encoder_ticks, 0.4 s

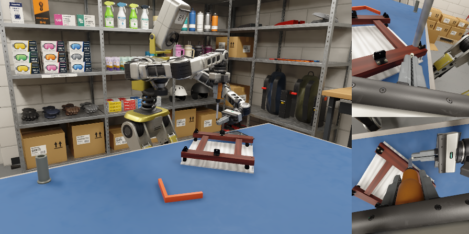R joints 95 4 -80 88 -85 100 -79, 387 60 251, -1 0 -100, 26 97 0, 35. L joints 46 44 -67 83 140 -70 81, 392 77 101, -30 -92 -25, -95 31 0, 2. Torso joints 385. Base. Camera 1036 -1170 507, -58 77 -26, 80 60 1
3124,2089,1137,3053,1080,3191,1144,35,2574,2552,1282,2991,3645,1255,2969,2,385,0,0,2048

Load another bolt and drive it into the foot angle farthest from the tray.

3129,2079,1137,3036,1078,3190,1138,0,2548,2561,1296,3006,3664,1282,2961,0,385,0,0,2048
